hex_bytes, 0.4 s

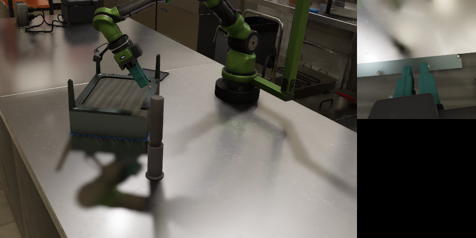R -85 468 1190, 53 85 -1, -1 -1 -100, 12. Camera 604, 2 44 90, 100 -5 0

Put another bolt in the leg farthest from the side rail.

90659B68493757C60ADF6
